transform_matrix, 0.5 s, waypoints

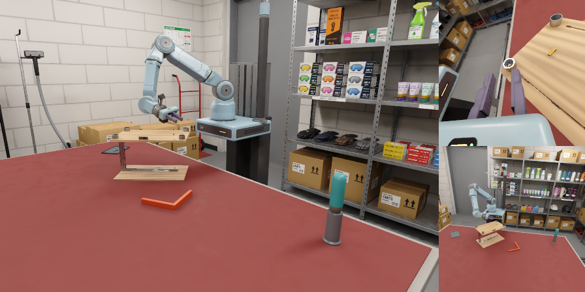R 476 118 224, -20 93 -32, 98 17 -12, 26. Base. Camera 1219 1221 450, -66 -71 -26, -73 68 1
matrix: 0.059 0.978 -0.198 0.476 0.338 0.167 0.926 0.118 0.939 -0.121 -0.321 0.224; gripper: 0.026
base: 0.000 0.000 0.000

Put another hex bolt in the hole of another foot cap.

matrix: 0.441 0.862 -0.249 0.493 0.643 -0.110 0.758 -0.016 0.626 -0.495 -0.603 0.194; gripper: 0.025
